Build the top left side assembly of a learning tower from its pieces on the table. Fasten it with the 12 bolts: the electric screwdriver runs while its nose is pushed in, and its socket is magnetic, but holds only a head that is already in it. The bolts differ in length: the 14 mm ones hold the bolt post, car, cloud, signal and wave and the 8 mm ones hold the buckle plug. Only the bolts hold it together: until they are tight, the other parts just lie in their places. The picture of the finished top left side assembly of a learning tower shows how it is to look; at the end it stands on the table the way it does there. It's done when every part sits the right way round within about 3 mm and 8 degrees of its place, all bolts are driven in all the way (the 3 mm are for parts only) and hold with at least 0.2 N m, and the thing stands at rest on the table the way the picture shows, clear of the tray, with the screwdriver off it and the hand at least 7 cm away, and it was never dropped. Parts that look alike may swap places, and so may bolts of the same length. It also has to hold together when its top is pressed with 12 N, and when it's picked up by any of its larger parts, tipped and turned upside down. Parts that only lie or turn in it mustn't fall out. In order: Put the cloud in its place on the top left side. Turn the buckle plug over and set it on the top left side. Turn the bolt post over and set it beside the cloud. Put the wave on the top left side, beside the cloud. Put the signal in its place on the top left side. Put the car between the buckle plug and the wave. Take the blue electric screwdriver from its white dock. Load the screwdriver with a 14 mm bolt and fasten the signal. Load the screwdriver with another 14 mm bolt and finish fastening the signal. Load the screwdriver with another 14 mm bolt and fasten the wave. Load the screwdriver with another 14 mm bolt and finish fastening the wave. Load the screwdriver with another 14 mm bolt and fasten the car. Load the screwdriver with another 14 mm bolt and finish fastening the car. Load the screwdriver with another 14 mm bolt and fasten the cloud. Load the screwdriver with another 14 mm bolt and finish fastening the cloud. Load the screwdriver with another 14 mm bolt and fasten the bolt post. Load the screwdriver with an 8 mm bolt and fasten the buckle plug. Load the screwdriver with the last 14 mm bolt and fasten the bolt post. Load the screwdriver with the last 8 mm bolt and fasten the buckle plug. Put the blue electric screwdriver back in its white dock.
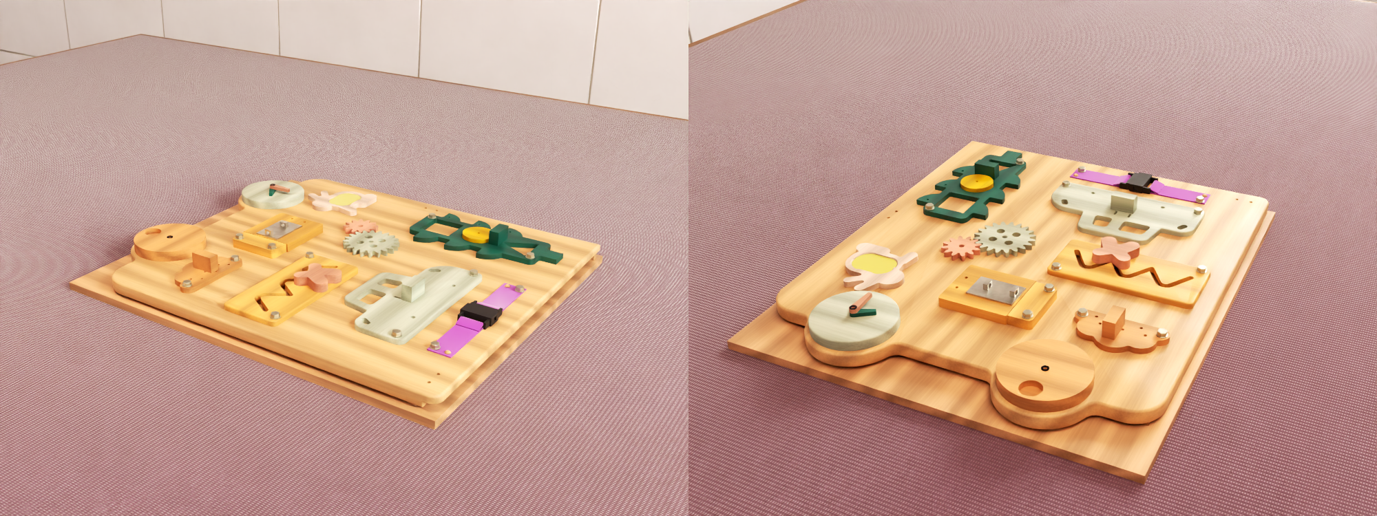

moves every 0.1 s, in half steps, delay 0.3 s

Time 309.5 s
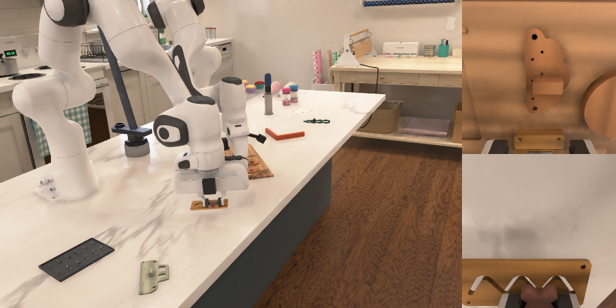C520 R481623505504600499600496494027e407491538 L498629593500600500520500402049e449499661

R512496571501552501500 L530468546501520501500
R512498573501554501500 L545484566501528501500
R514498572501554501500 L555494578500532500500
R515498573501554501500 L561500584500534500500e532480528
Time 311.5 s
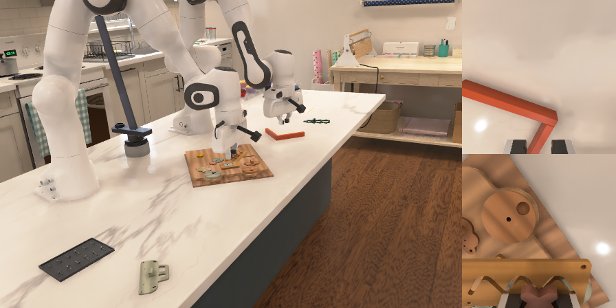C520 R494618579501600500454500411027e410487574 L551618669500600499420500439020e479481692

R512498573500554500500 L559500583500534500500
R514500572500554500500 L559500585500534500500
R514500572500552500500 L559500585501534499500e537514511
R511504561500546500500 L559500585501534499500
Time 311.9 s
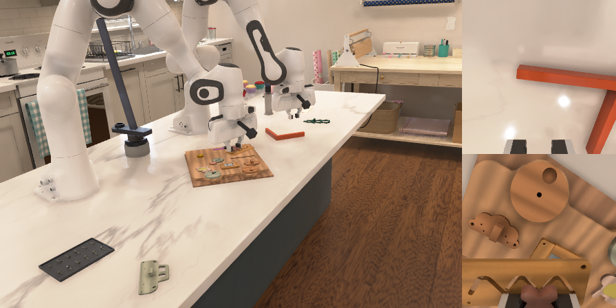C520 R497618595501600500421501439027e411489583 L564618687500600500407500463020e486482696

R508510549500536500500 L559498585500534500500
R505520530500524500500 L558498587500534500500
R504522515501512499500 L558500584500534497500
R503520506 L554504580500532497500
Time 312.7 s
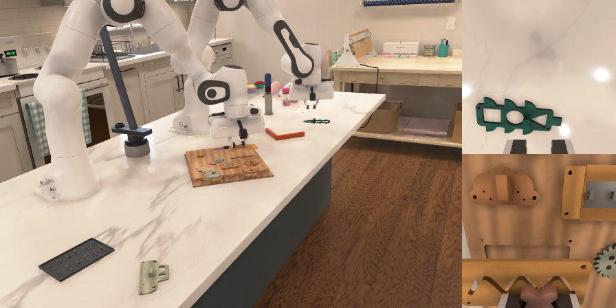C520 R500622613501600500402501479027e413495594 L588619723500600500401500514020e503489705

L504512507
hold
hold
L500500500
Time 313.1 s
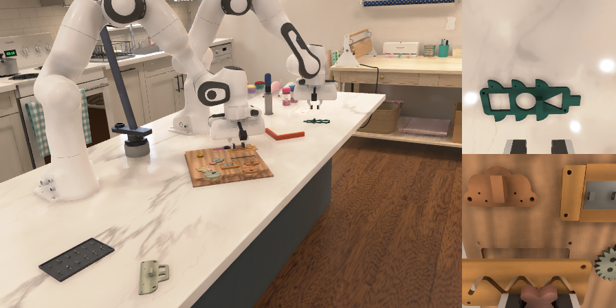C520 R500623612500600501402500480027e414496594 L593622730500600500403500523020e509493707

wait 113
R500502500 L500504500
R501508501 L499508499
R500518500501500501500 L499516499
R499528501504500501500 L499526499
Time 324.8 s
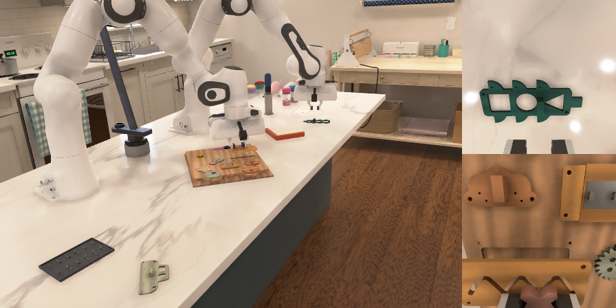C520 R500623612500600501402500480027e414496594 L593622729500600500403500523020e509494707

R500528500 L497534500
R500522500503500500500 L497536500500498500500
R500514500 L497532500
R500512500 L499526501
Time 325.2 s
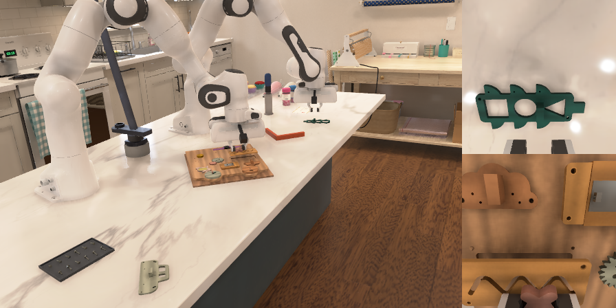C520 R500627613499600502402500480027e416498594 L593626729500600500403500523020e511495707

R500506500 L500518500
R501506499 L501514499
L501508499
R500504500
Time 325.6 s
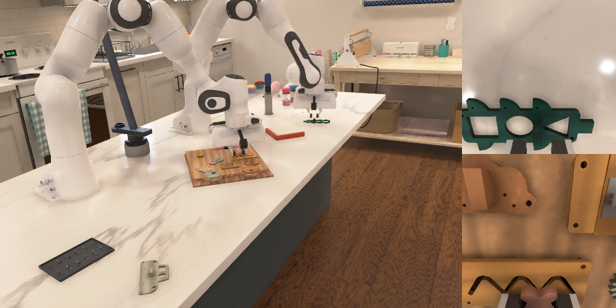C520 R500630613499600503402500480027e418500594 L592632729500600500402500522020e515499706

L500502500
R499502499500498500500
hold
hold
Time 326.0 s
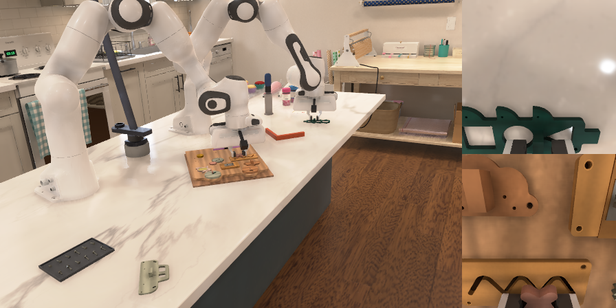C520 R500631613499600503402500480027e419500594 L593634729500600500402500522020e516501706

hold
R500502500
hold
hold
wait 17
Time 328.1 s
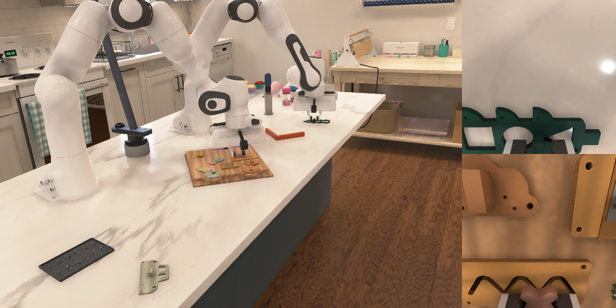C520 R500631613499600503402500480027e419500594 L593635729500600500402500522020e516501706

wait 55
L500500500500500500480
hold
R500500500
hold
R500500500500500500514
R500500500500500500508
hold
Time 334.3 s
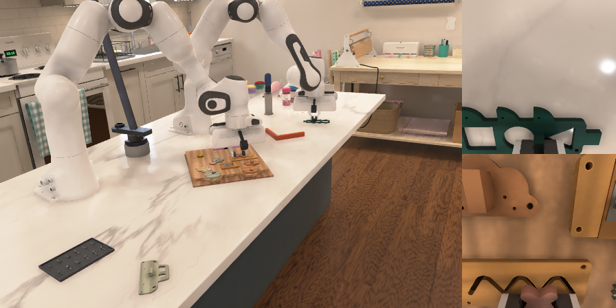C520 R500631613499600503402500480027e419500594 L593635729500600500402500522007e516501706

hold
L500498500
L500490500
L500480500
R500496500 L501466501
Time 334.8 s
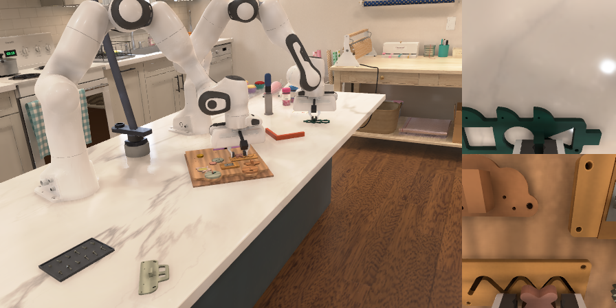C520 R500631613499600503402500480035e419500594 L593635729500600500402500522006e516501706

R500490500 L500454500
R500480500 L498446490500502500500
R499470499 L493450476500504500500
R498458493500496500500 L482462458501506501500e464472485
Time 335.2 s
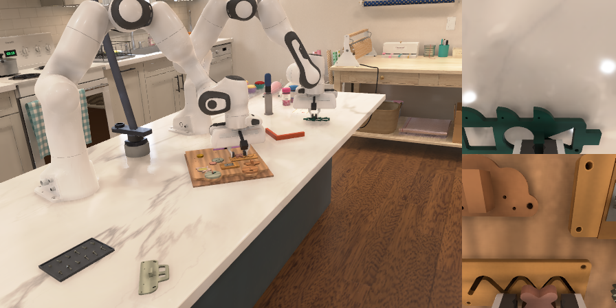C520 R500631612499600503402500480035e418500594 L592631729500600500402500522006e514498707

R496452485500490500485 L474476438501510501500
R488456463500480500500 L465488418500514500500
R479470441500470500500 L459496410500516500500
R475486417499458499500 L455498406499516501500
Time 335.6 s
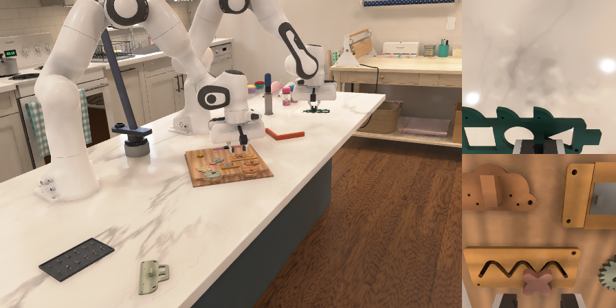C520 R500625612499600503402500479035e415496593 L591620724500600500403500524006e506491706

R472496406499450499500 L451498410499516501500
R469500397500446500500 L446498412500516500500
R469500397500446500500 L442500410500518500500e464486479
R469500397500448500500 L439498413500518500500
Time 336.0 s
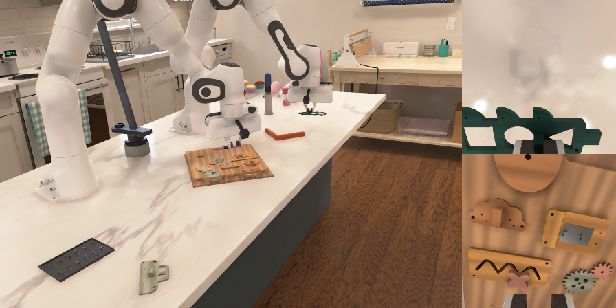C520 R496618600500600503410501457020e411490585 L582619706500600500406500535006e499487702

R467500399500448500500 L438500417499516501500
R469500397500446497500 L435500420499516501500
R469500397499446499500 L432500423500518503500
R469502397499448499500 L430498423500520500500
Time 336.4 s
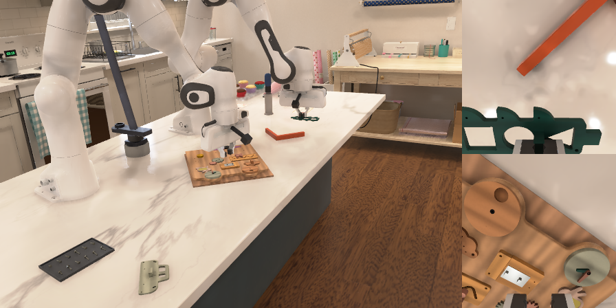C520 R489618578500600503434502425020e408485575 L570618687500600500411500546006e491484699

R467502396500448500500 L427498426500520500500
R466502397500448500500 L424500429499520501500
R469502397499446499500 L424500432499520501500
R467504399499446499500 L420498436500520500500
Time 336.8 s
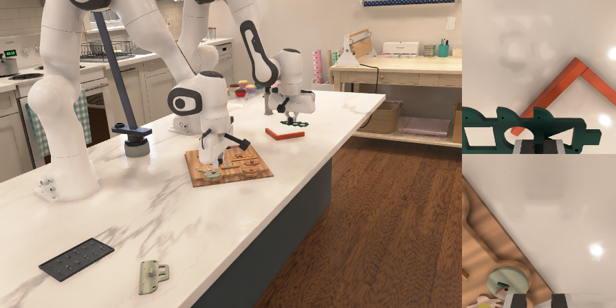C520 R483618556500600502470502405020e405483566 L556618670500600500418500557006e485481697

R469502397499448499500 L417496439500520500500
R467500399499448499500 L414498442499520501500
R467498399499448499500 L413498443499520501500
R467498399499448499500 L410498446499522501500
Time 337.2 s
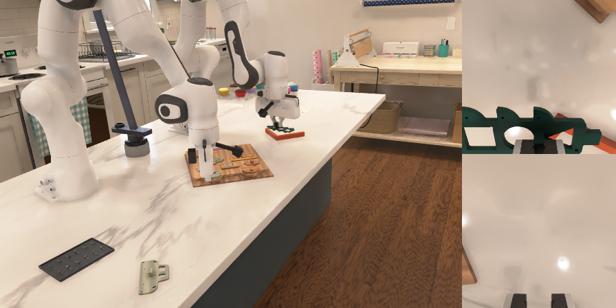C520 R475619534500600502510502401020e403482557 L539618656500600500428500569006e479479696

R467500396499448501500 L409500450500522500500
R467502399499446501500 L407500455500522500500
R469500400499446499500e497508466 L407498458499522501500
R469498400499448499500 L406498459499522501500
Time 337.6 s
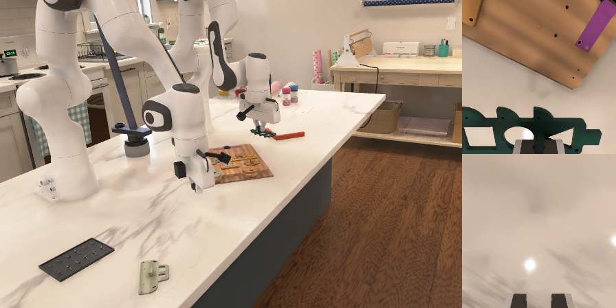C520 R469618512501600502549501413020e400483549 L520618643500600500439500579006e473478696

R467500399499448499500 L405498460501522501500
R466500394499448499500 L400498465501524501500
R467500396499446499500 L401498470499524501500
R467500396500446500500 L401498473499522501500
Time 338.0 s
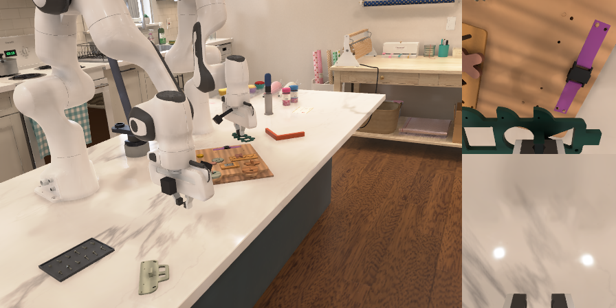C520 R462618490500600501579501439020e399485541 L500617634500600499453501588006e467477695

R466500397500448500500 L403498476499522501500
R467502401499450499500 L415504481500520500500
R472506411499454499500 L432510487500516500500
R478514431499466499500 L455518492500510503500
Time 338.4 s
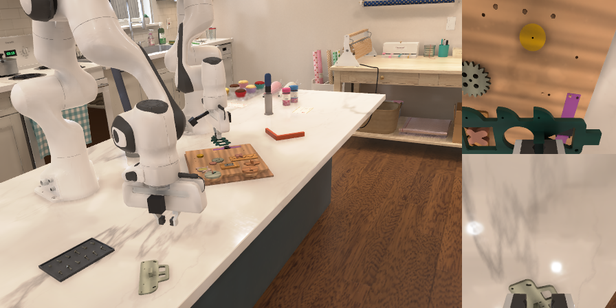C520 R455619468500600501597501476020e397488530 L479617627500600500468500595006e462476695

R485516452499476499500 L476522496e491510475
R493516476499488499500 L490520499
R497512492 L497514500
R500508500
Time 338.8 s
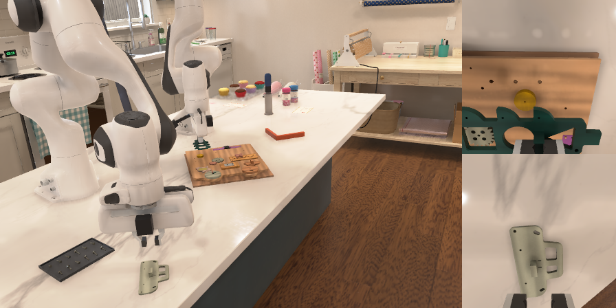C520 R448620449500600501599500510020e395494521 L464619624500600500480500598006e459477692

R500504500499500501500
L501500499
R500498500500500500500
hold
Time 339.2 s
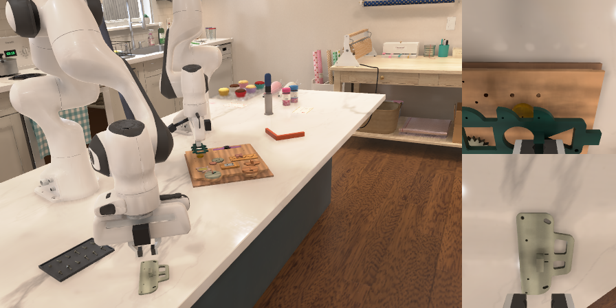C520 R447623446500600500599500516020e395496518 L462622624499600500480500598006e458479688

hold
hold
hold
hold
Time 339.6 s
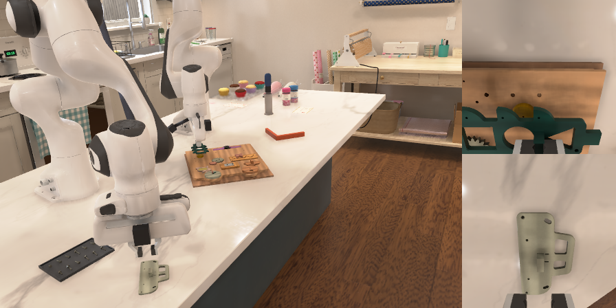C520 R447623446500600500599500516020e395496518 L462622624499600500480500598006e458479688

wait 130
R500502500 L500500500500502500500
R501506501 L500504500499502501500
R501512501 L501508501499500504500
R500522500 L504516501499498510500
R500532500 L504520501497500514500
R500538500 L504522501497500514500
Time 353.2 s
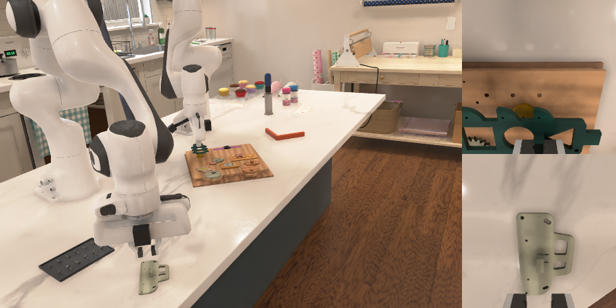C520 R447623446500600500599500516020e395496518 L462622624499600499481501598006e458479688

R503534500 L503518500497500511500
R501530499 L501514501499498507500
R500522500 L500508500
R499516501 L499506499
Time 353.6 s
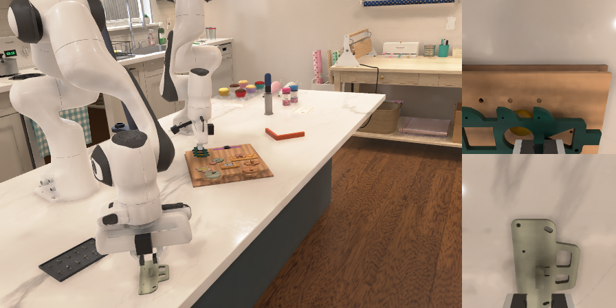C520 R448629446500600500599500516020e397499515 L463626624490599497481501598006e462481684

R500510500
hold
R500504500 L497502500
L496502499501502499500
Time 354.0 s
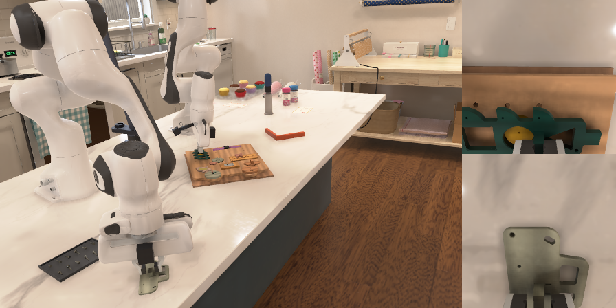C520 R448634446500600500599500516020e399502513 L463629624487599497480501598006e464482682

L496502499501502496500
L497502500503500489500
L499502499501500484500
L499504499501500484500
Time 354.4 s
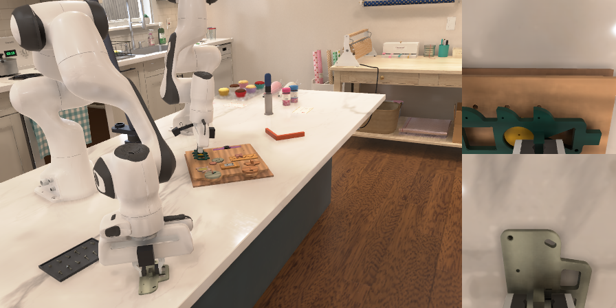C520 R448635446500600500599500516020e399503512 L463629624488599497480500598006e464482682

L500504500501500487500
L500504500501500493500
L500504500
L500504500
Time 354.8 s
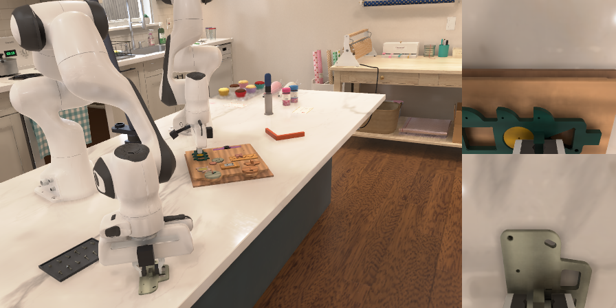C520 R448635446500600500599500516020e399503512 L462629624497600499480501598006e458483680

L500504500
hold
hold
hold
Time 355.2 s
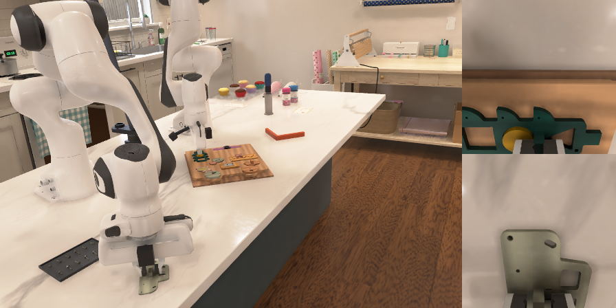C520 R448635446500600500599500516020e399503513 L462630624500600500480500598006e457483679

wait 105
R500500500500500500480
L500502500
L500500500
hold
L500500500500500500514
L500500500500500500508
hold
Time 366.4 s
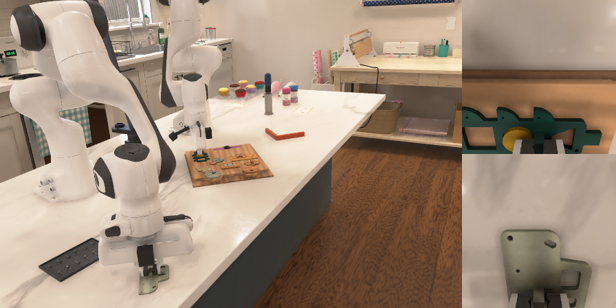C520 R448635446500600500599500516007e399503513 L462630624500600499480501598006e457483679

hold
hold
hold
hold
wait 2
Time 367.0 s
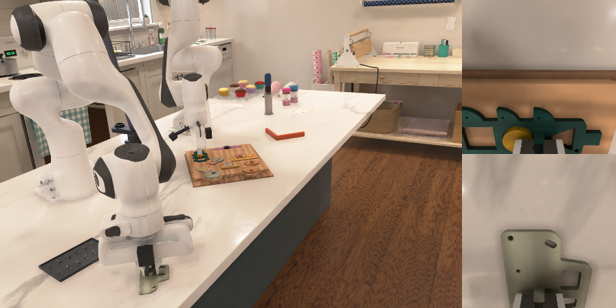C520 R448635446500600500599500516007e399503512 L462630624500600499480501598008e457483679

R500494500e504496507
R500486500
R501470499 L500498500
R499458499 L500494500
R501448504500502500500 L500486500
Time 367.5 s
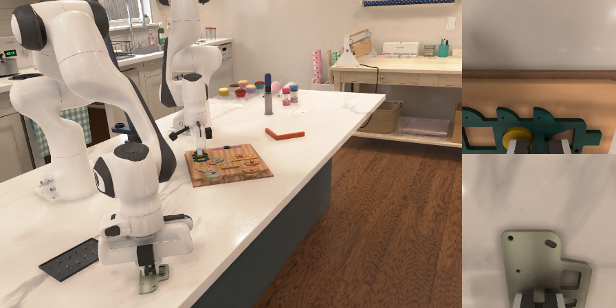C520 R448635446500600500599500516007e399503513 L462630624500600499480501598014e457483679

R503448517500504500500 L500476500
R509456537501508501500 L500460500
R515468559501514501500 L503446500500500500540
R520482580500518500500 L513436504500496500540
